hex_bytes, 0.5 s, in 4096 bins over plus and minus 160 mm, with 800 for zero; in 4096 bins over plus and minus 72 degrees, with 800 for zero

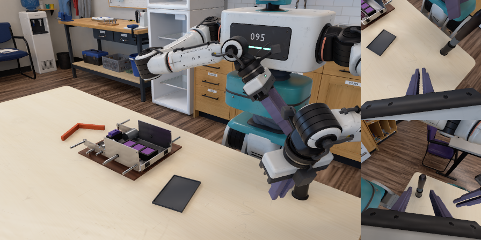R 298 355 729, 59 76 -28, -43 -1 -90, 60. L 225 450 559, -1 90 44, 97 -11 24, 9. Base. Camera 577, 0 42 91, 100 1 0

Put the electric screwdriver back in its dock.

done
